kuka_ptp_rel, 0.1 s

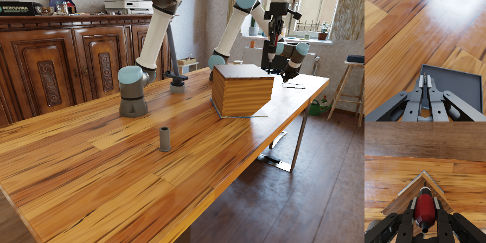R joints 25 22 60 83 90 22, 595 -25 371, 1 1 -100, 5 -100 -1, 30. L joints -24 21 117 129 121 106, 503 602 46, -33 41 -85, 79 61 -1, 6. Camera 989 -1129 489, -58 69 -43, 76 64 1

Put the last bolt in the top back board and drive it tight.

R: PTP_REL {A1 -0.78, A2 -0.51, A3 -0.30, A4 -0.81, A5 -0.02, A6 -0.79}
R: GRIP(20.0)
L: PTP_REL {A1 1.15, A2 -0.96, A3 -1.00, A4 -3.10, A5 -1.33, A6 -0.89}
L: GRIP(0.1)
